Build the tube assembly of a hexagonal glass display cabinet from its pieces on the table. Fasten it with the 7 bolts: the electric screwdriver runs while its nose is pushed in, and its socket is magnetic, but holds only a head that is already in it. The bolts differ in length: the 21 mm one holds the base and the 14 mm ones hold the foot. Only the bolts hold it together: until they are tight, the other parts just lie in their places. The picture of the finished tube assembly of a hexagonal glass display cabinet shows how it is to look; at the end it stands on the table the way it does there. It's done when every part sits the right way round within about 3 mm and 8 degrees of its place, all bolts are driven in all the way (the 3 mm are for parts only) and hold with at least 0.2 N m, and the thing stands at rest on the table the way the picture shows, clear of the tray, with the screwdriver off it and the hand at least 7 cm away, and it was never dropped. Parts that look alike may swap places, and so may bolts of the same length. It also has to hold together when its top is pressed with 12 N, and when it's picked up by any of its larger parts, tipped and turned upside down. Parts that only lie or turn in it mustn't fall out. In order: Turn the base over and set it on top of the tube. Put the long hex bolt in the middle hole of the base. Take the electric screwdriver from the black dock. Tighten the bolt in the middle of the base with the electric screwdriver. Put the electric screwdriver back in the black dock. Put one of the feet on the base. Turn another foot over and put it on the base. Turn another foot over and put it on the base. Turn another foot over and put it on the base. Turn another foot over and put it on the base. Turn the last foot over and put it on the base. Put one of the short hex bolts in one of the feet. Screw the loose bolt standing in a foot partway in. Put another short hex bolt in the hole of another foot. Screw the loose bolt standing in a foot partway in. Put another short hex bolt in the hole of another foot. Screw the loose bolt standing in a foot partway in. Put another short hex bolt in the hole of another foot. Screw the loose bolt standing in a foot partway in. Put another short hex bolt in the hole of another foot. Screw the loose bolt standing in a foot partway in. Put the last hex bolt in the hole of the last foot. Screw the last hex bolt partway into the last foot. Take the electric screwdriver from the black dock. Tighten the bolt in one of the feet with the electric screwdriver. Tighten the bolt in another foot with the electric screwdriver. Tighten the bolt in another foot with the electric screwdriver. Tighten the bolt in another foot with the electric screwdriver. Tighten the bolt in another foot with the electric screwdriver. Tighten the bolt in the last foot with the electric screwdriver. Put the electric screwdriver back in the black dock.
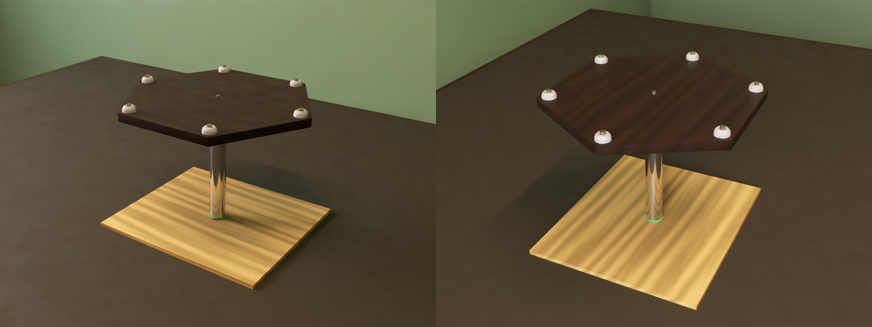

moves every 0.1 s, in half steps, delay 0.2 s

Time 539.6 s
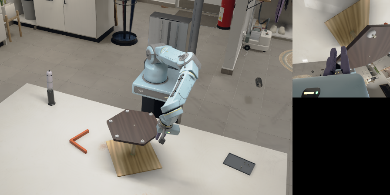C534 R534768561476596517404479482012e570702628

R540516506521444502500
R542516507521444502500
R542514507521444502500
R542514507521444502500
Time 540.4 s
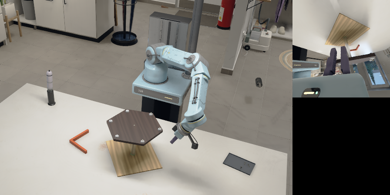C534 R552775563457589517454494412012e580704632

R537514507525446504500
R542516507525446504500
R542516507526446507500
R540514506526446507500
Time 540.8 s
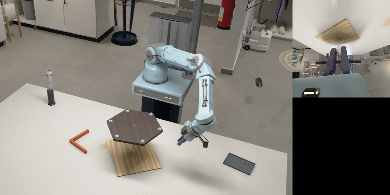C534 R560778565448584513494511401012e585706635

R540514506527446508500
R538516505527448508500
R541516504527448508500
R540514506527448508500
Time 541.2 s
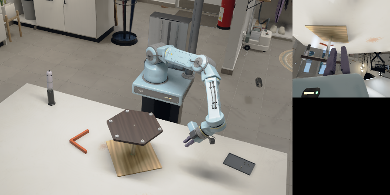C534 R569781566440580506533531411012e590708638

R542516507527448508500
R542518507528448511500
R541516504529448513500
R543516505529448513500
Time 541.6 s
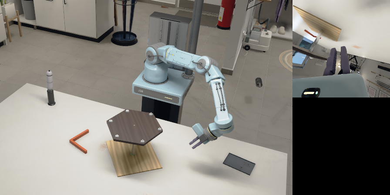C534 R578785567435576497561550439012e595710640

R543516505530450512500
R541514504529450513500
R544516503528450515500
R545516506528450515500
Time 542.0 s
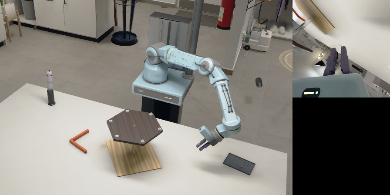C534 R587788568431571487572566479012e600714643

R545516506528450515500
R543516505528450515500
R545516506529450518500
R545516506528452520500
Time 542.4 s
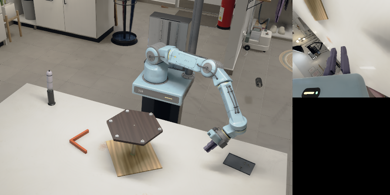C534 R597792569430568476564574522012e604717646

R546516504528450520500
R546516504528450520500
R546516504525452521500
R547518505524452522500
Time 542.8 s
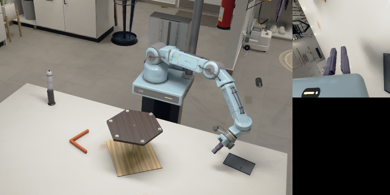C534 R607795570432565464538572558012e608720649

R547518505525450525500
R549516506525450525500
R550516504525450525500
R550518504524452527500
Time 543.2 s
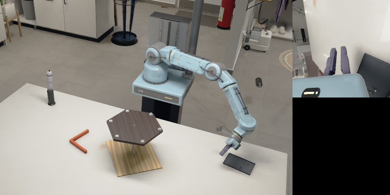C534 R617799571437562453501561579012e611724653

R550516504521452528500
R549516506521452528500
R549518506521452529500
R549518506519452528500
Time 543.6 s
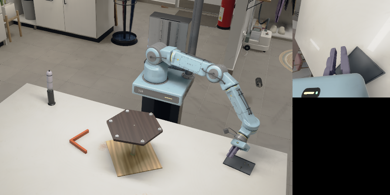C534 R628802572444559442460542581012e614728656

R552520505518452530500
R549520506516456529500
R541522504513462525500
R532522504510470519500
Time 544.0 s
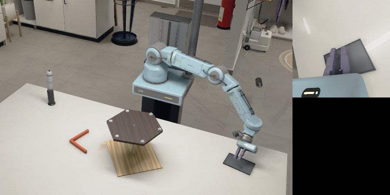C534 R639806573454558432426517565012e616733658

R518518501504484509500
R508514502503492504500
R502508501
hold
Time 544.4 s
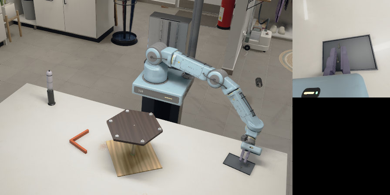C534 R646811574461557428412501548012e617738660

hold
hold
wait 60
R498502495
R497504489500502500500
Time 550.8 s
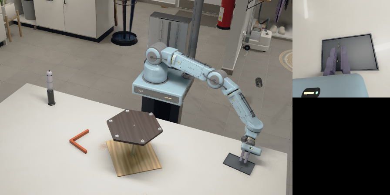C534 R646812574462557427411500546012e617739660

R494508481
R492512477500502500500
R493512483500502500500
R498510492
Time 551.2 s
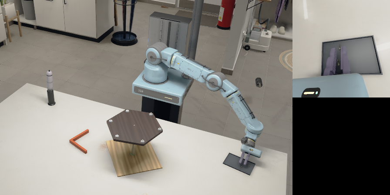C534 R645813571461557428412500547012e615742658

R500506496
hold
hold
hold
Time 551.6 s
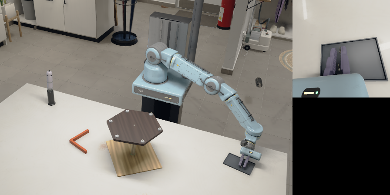C534 R645815569461557428412500548012e613747656

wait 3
R499502502
R499506502
R500506500
R501506498
R500504500
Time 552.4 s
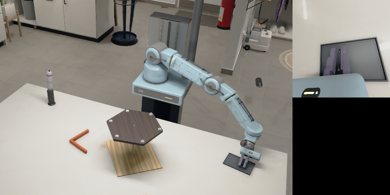C534 R644815569461557428412500548012e613748656

R500506500
R500500500
hold
hold
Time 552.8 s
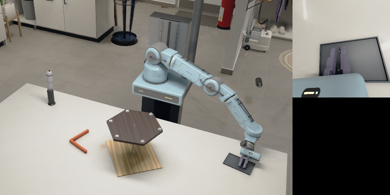C534 R644816569461557428412500548012e613749656

hold
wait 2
R500500500500500500488
hold
hold
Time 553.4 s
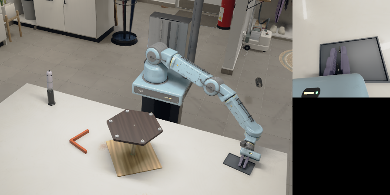C534 R644816569461557428412500548012e613749656

hold
hold
hold
hold
